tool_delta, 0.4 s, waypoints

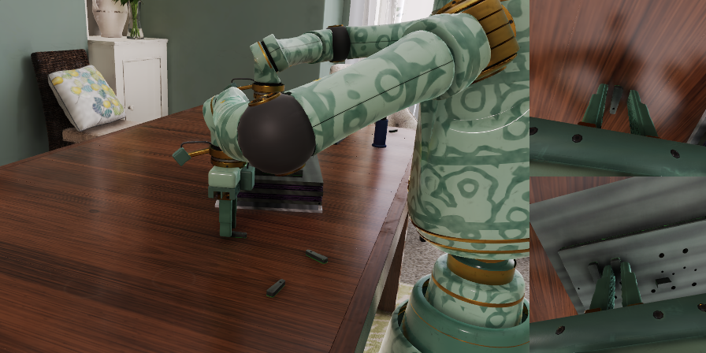R 14 290 1058, 0 100 0, 2 0 100, 10. L -53 371 828, 1 100 0, 15 0 99, 28. Base. Camera 391, 1 31 95, 100 -4 0

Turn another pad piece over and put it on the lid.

R500499506500500500490 L501499506500500500500
